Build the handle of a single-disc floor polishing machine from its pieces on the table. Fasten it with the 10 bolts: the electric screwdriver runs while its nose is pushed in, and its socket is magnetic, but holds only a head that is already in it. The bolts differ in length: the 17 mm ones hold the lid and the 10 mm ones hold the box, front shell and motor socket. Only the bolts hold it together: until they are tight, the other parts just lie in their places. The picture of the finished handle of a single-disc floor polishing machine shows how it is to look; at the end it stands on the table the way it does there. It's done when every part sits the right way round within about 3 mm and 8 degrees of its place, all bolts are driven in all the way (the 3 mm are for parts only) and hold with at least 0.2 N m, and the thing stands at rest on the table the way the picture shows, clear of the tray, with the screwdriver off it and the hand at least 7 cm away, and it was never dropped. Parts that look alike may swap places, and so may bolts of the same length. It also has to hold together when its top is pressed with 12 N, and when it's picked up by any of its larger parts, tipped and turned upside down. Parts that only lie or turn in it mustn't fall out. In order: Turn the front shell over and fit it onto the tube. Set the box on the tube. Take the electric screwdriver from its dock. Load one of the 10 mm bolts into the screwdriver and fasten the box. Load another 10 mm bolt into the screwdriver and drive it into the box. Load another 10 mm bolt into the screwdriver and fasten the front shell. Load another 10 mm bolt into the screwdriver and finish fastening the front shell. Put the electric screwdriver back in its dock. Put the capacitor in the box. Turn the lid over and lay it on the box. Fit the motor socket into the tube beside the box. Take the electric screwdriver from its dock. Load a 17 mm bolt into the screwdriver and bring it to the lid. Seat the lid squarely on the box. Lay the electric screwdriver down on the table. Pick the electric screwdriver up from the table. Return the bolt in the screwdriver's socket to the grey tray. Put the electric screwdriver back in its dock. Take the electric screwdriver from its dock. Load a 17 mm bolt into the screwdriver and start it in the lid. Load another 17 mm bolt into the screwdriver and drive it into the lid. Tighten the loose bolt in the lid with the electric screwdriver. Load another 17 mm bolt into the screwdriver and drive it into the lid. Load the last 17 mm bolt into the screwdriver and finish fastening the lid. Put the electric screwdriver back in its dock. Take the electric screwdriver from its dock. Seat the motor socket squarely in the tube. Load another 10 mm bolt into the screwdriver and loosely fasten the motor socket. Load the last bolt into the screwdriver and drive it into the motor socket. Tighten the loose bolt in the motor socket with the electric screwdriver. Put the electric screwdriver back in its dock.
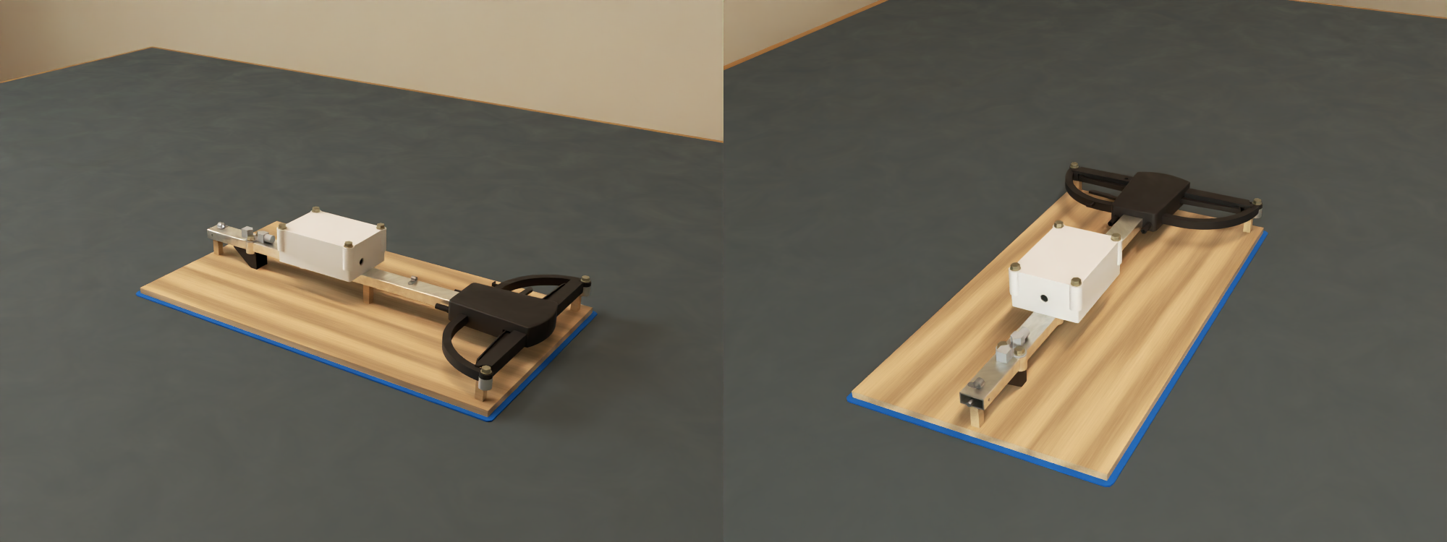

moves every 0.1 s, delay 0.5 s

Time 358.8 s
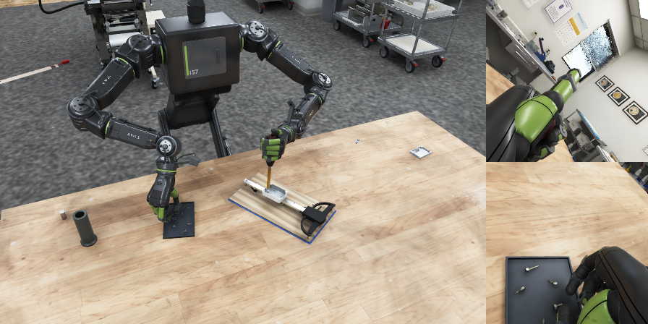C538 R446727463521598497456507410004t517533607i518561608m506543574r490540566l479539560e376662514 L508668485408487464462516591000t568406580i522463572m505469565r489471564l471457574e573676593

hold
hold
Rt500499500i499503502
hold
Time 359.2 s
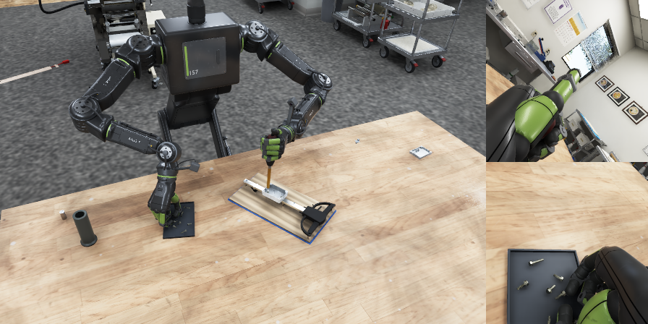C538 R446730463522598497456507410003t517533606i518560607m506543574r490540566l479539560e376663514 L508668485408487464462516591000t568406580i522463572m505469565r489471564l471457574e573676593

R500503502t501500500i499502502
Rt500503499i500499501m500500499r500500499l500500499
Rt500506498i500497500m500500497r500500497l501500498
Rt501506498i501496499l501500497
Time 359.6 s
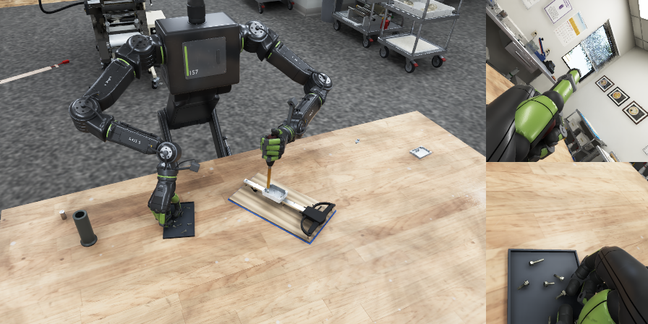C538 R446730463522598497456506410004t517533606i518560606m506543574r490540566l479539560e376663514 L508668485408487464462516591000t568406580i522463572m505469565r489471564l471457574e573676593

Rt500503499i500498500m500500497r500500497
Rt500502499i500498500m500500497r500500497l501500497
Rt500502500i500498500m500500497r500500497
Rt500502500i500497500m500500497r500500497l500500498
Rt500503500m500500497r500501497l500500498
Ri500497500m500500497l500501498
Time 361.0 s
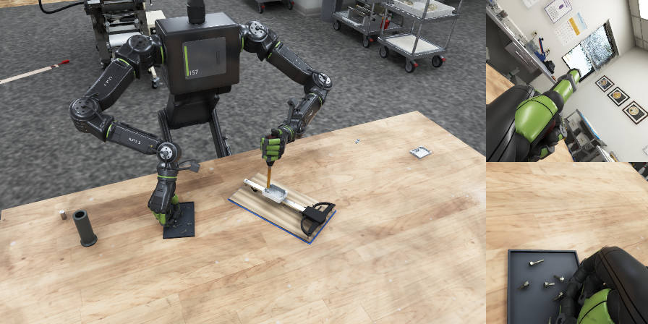C538 R446730463522598496456506410000t518541606i519553607m507543573r490540565l479539559e376663514 L508668485408487464462516591000t568406580i522463572m505469565r489471564l471457574e573676593

R500500503m500500497r500500497l501501497
R500498503m500500497
R500495502m500500497r500500497l500500498
R499491501m500500497r500500497l500500498
R500489501m500500497l500500498
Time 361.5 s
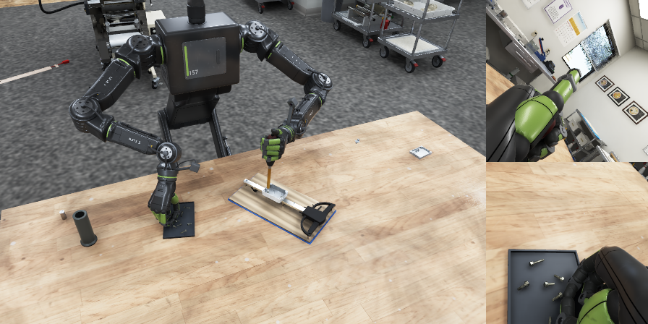C538 R446730463522598497456507410000t518542605i520553606m507543571r490540563l479539557e376663514 L508668485408487464462516591000t568406580i522463572m505469565r489471564l471457574e573676593

R500492502m500500497r500501498l500501498
Rm500501498
R500499501m500501498r500501499l500501499
Rm500501499r499501499l500501499
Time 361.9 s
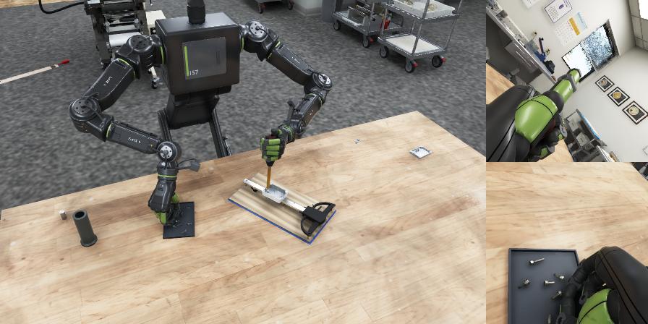C538 R446728463522598497456507410000t518542606i519552607m507544567r490540559l479540554e376662514 L508668485408487464462516591000t568406580i522463572m505469565r489471564l471457574e573677593

hold
R500496501t500504497i500497498m500500501r500501500l500500501
R500491501t500499499i500501500m500499505r500499502l501499503
R500484500t500494501i499505501m499499509r500499505l501497505
R500478500t500493501i499506501m499499506l500499504
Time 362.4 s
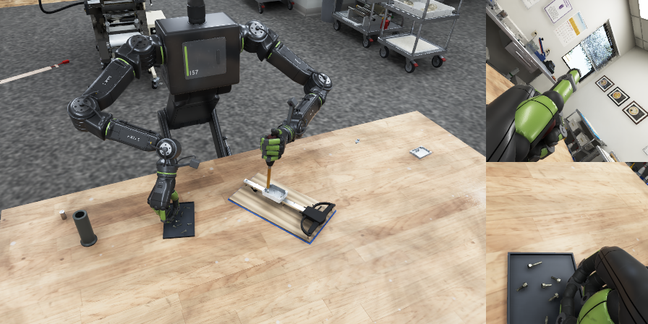C538 R446727463522598497456507410000t518542606i519552607m507545563r490541557l479541551e376662514 L508668485408487464462516591000t568406580i522463572m505469565r489471564l471457574e573677593

R500478500l500499503
R500483501m500500502r500500502e499490498
R499490501r500500502l500500502
Rm500500502r500500502l500500502
R500498501m500500502r500500502
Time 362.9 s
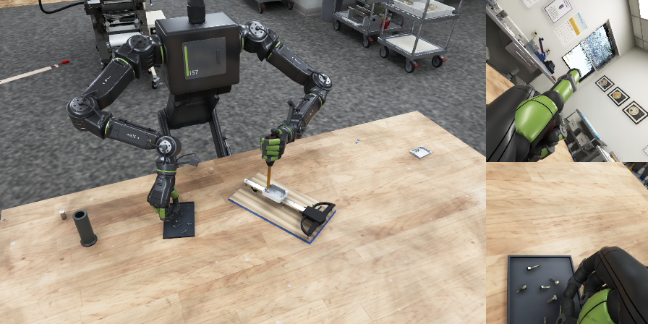C538 R446721463522598497456507410000t518537606i519557608m506543571r490540561l479539556e375660514 L508668485408487464462516591000t568406580i522463572m505469565r489471564l471457574e573677593

Rr500500502l500500502
Rr500500502
hold
hold
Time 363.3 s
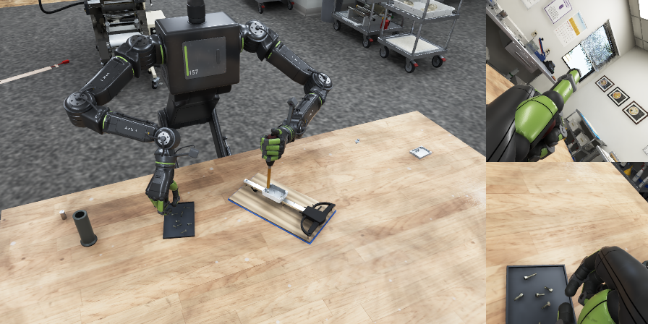C538 R446717463522598497456507410002t518534606i518559608m506543573r490540564l479539558e374657513 L508668485408487464462516591000t568406580i522463572m505469565r489471564l471457574e573676593

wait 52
R501500500500498500500
R503504498499493500500
R505509495497486501500t500501500
R508516490496480501500
R509520489496478501500
R507521493497483501500
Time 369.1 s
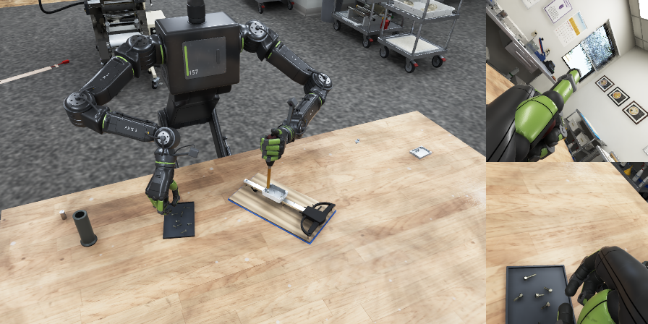C538 R446717463522598497457507410002t518534606i518559608m506543574r490540566l478539560e374657513 L508668485408487464462516591000t568406580i522463572m505469565r489471564l471457574e573676593

R504519496497489500500
R502514499
R500510501
R500506501
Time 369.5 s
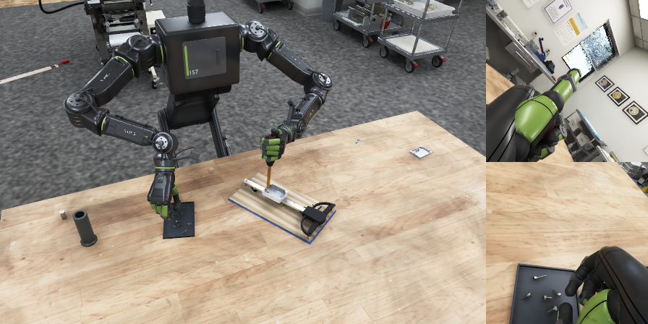C538 R449722460521598498478503402001t518535606i518559608m506543574r490540566l478539560e374659514 L508668485408487464462516591000t568406580i522463572m505469565r489471564l471457574e573676593

Rt500498500
Rt500501500i500498500m500501500r500500499l500500499
R499503501t500503499i500496499m500500497r500500497l501500497
Rt500504499
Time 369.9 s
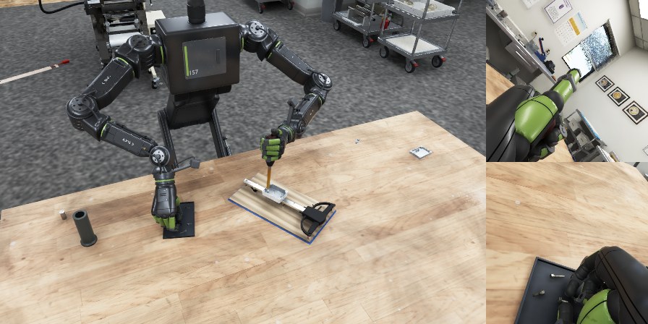C538 R450730458521598498492500400001t518535606i518559608m506543574r490540566l478539560e375662515 L507668485408487464462516591000t568406580i522463572m505469565r489471564l471457574e573676593

Rm500500497r500500497l501501497
Rm500500497r500500497l501500497
Rt500502500i500498500m500500497
Rt500503499i500497499m500500497r500500497l500500498
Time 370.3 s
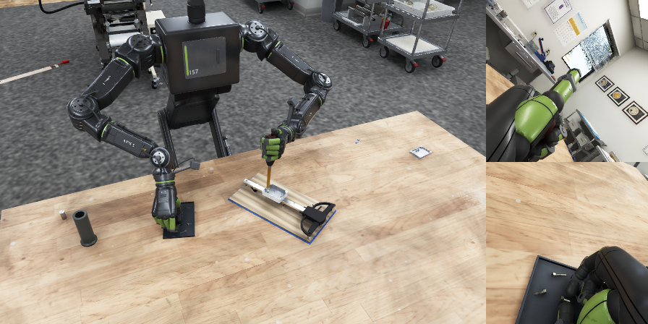C538 R450730458521598498492500400000t518536605i518558607m506543574r490540566l478539559e375662515 L508668485408487464462516591000t568406580i522463572m505469565r489471564l471457574e573676593

R500503502i500497499m500500497l500500498
Rt500503500m500500497r500501497l500500498
Rm500500497l500501498
Rm500501498r500501498
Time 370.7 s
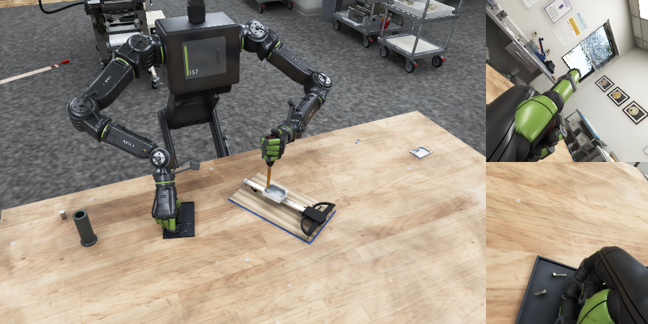C538 R450730457521598498492500400000t518539604i519555606m506543569r490540561l479539555e375662515 L508668485408487464462516591000t568406580i522463572m505469565r489471564l471457574e573676593

Rt500503499i500497499r500501498
Rm500501499l500501499
R499502501m500501499r499501499
R499500501r499501499l500501499
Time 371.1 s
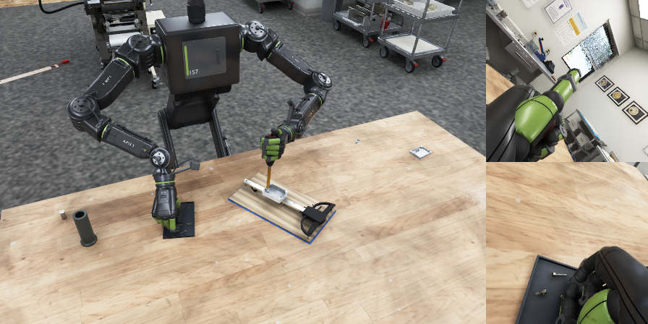C538 R450730458521598498492499400000t518540604i519554606m506543565r490541558l479539553e375662515 L507668485408487464462516591000t568406580i522463572m505469565r489471564l471457574e573676593

R499498501
R499496501
R499493501i501496499r500501500
R500490502t501504499e500493498
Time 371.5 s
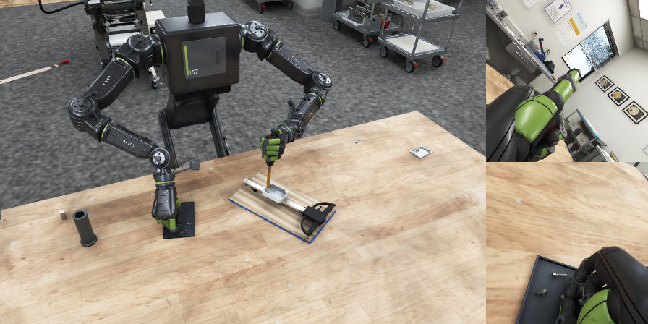C538 R450730458521598498492500400000t518540604i519554606m506545563r490542556l479541551e375662515 L508668485408487464462516591000t568406580i522463572m505469565r489471564l471457574e573676593

R500491501
R500495501i501496498
Rt500505498i500495498
Ri500495497
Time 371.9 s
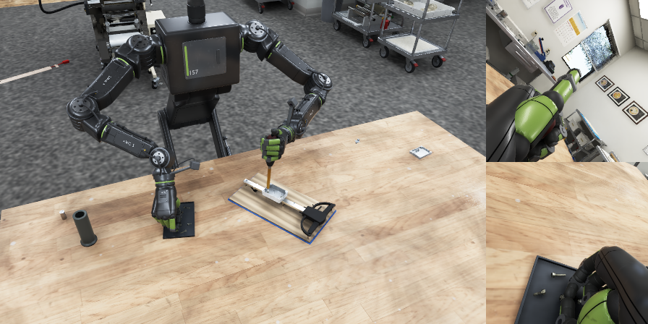C538 R450729458521598498492500400000t518540604i519554606m506545563r490543556l478542551e374662515 L508668485408487464462516591000t568406580i522463572m505469565r489471564l471457574e573676593

hold
hold
hold
hold
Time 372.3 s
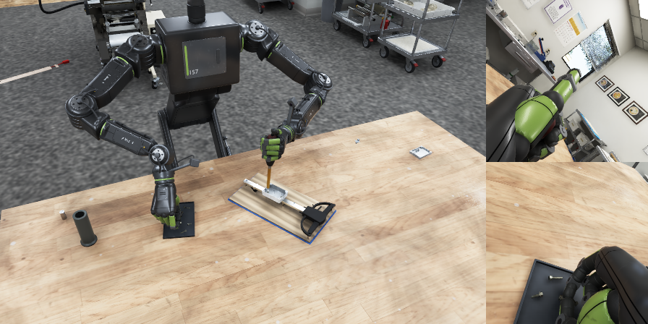C538 R450727458521598498492500400000t518540605i520553607m506545563r490543556l478542551e374660514 L508668485408487464462516591000t568406580i522463572m505469565r489471564l471457574e573676593

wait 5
R500498501
R500496501 L500495501
R501493501 L499491500500500500500
R500488501 L498488497501499503500
R500484502498500499500 L495489494503498507500
R498483504495500497500 L491493489504498511500
R497484506492500495500 L488497484505497514500
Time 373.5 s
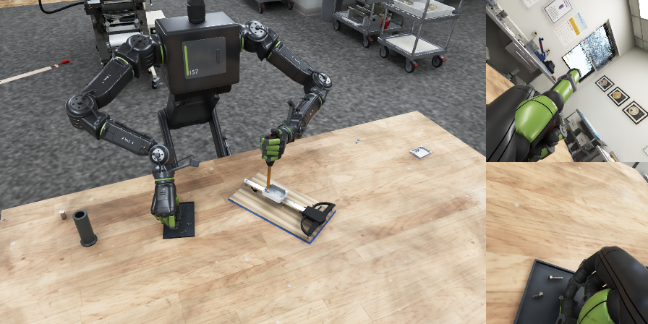C538 R450727458521598498492500400000t518540605i519553607m506545563r490543556l478542551e374660514 L507668485408487464462516591000t568406580i522463572m505469565r489471564l471457574e573676593

R496485507488501493500 L487501481506497517500
R497486508486501492500 L487503481506497518500
R498487510485501491500 L487502481505497518500
R499486510484501491500 L487502480505498518500
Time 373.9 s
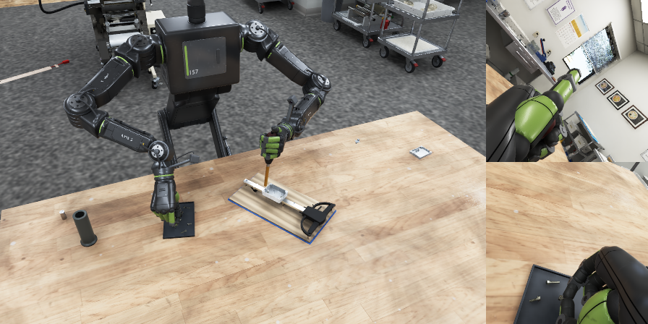C538 R450722458522598496492498400000t518540605i519553607m506545563r490543556l478542551e372658515 L506664483409481462460510591000t568406580i522463572m505469565r489471564l471457574e569681591

R498485510484501491500 L487502480505499518500
R497486510485501492500e489505510 L488501480504499519500
R497487510485501492500 L487502480504500519500
R497487509485501492500 L487503479504500519500
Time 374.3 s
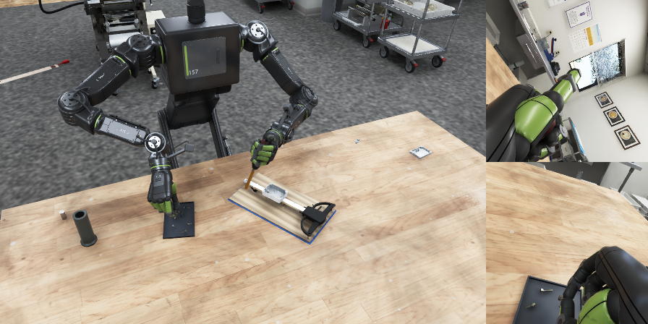C538 R449716460531593479490481402000t518540605i519553607m506545563r490543556l478542551e365660520 L501664474418462457456492589000t568406580i522463572m505469565r489471564l471457574e553693586

R500487508486501492500 L487502479503501519500
R503488506489501494500 L486502480503501519500
R506490503493501497500 L488501480502501518500
R508492501 L488501482502502516500
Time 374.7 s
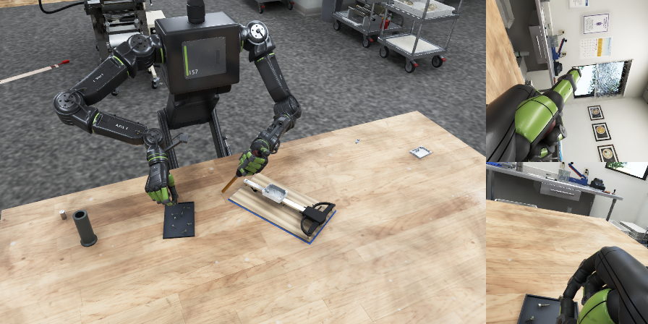C538 R448710463542581458484461409000t518540605i519553607m506545563r490543556l478542551e359663525 L496665465432444453460475588000t568406580i522463572m505469565r489471564l471457574e539697579

R508494500499500499500 L492500488501502512500r500498495e488486484
R506496500 L495499493501501508500
R503497500
Rt501505498 L499498501501500501500
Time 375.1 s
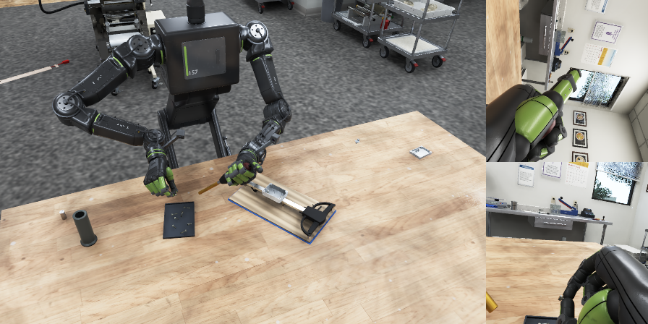C538 R448704465549567445479448418000t518540605i519553607m506545563r490543556l478542551e359666527 L491666455449429451470462587000t568406580i522463572m505469565r489471564l471457574e530694570

hold
R501498502
hold
hold
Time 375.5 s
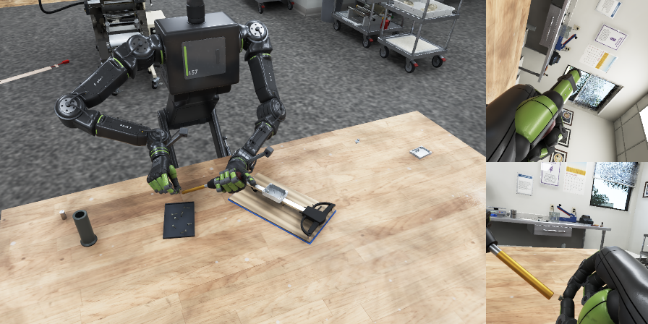C538 R451703465549566443478446418000t518540605i519553607m506545563r490543556l478542551e360667526 L488666450460422452479457588000t568406580i522463572m505469565r489471564l471457574e526690565

hold
hold
R500499501
Rt501505497
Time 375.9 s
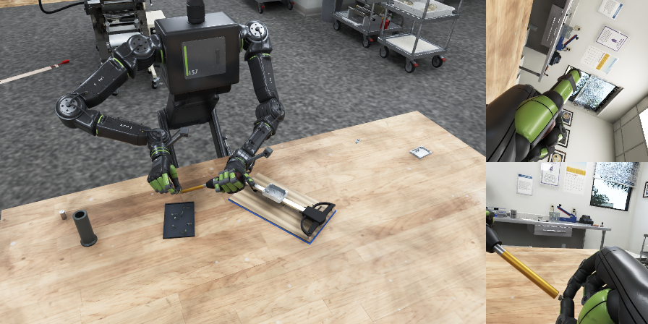C538 R451702465549566443478447418000t518541606i519553607m506545563r490543556l478542551e360667526 L488666450460422451479456587000t568406580i522463572m505469565r489471564l471457574e526690565

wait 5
L500498501500500501500
hold
L500497501
hold
hold
hold
hold
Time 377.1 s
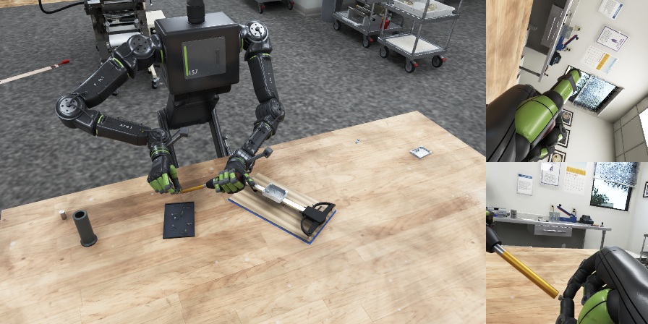C538 R451703465549566443478447418000t518541606i519553607m506545563r490543556l478542551e360667526 L488666450460422451479456587000t568406580i522463572m505469565r489471564l471457574e526690565

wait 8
R501498502
R502498502
R503499502
R503498502
R502498501
R502498501
R501498500
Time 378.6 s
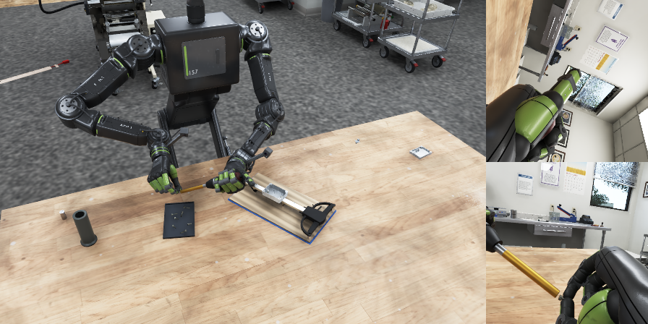C538 R451702465549566443478447418000t518541606i519553607m506545563r490543556l478542551e361667526 L488666450460422451479456587000t568406580i522463572m505469565r489471564l471457574e526690565

hold
R500497499
R500498499
R500497499
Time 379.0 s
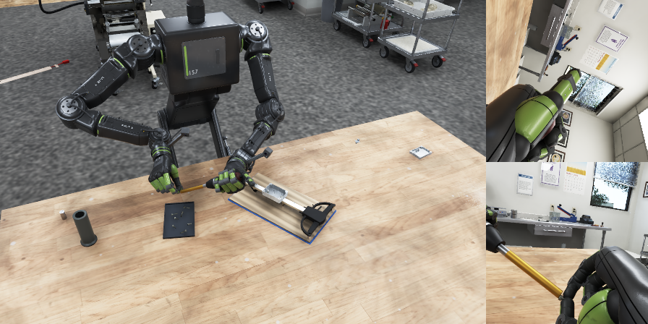C538 R452702465549566443478447418000t518541606i519553607m506545563r490543556l478542551e361667526 L488666450460422451479456587000t568406580i522463572m505469565r489471564l471457574e526690565

R500498500
hold
hold
hold
R501499501502499500500
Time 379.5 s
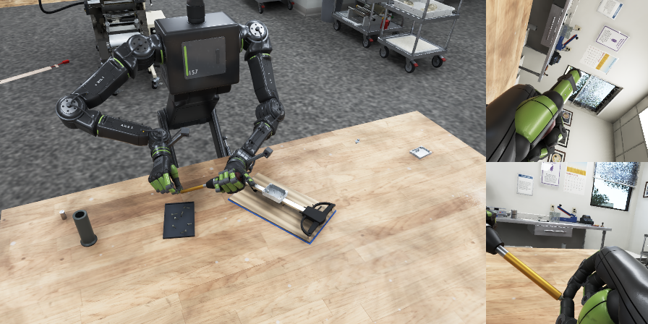C538 R452702464549566443478447418000t518541606i519553607m506545563r490543556l478542551e361667525 L488666450460422452479456587000t568406580i522463572m505469565r489471564l471457574e526690565

R501499500509497498500
R501499500515495496500e492483499
R501498501517494495500
R501498501518493495500
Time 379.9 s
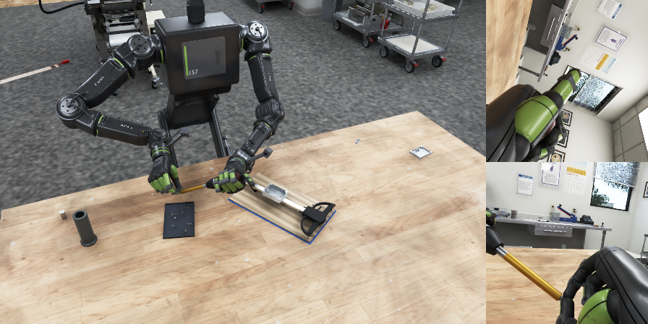C538 R452702464549566443478447418000t518541606i519553607m506545563r490543556l478542551e361667525 L488666450460422452479457587000t568406580i522463572m505469565r489471564l471457574e526690565

R501499501518493496500
R501498500516494496500
R501498501509497498500
R500498501503499499500
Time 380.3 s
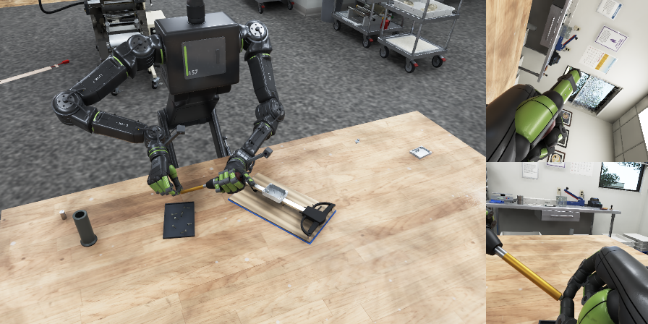C538 R452702464556572459481463409000t518541606i519553607m506545563r490543556l478542551e358661525 L488666450460422452478457588000t568406580i522463572m505469565r489471564l471457574e526690565

hold
hold
R501499501499501501500
R502499502495506502500t501504498
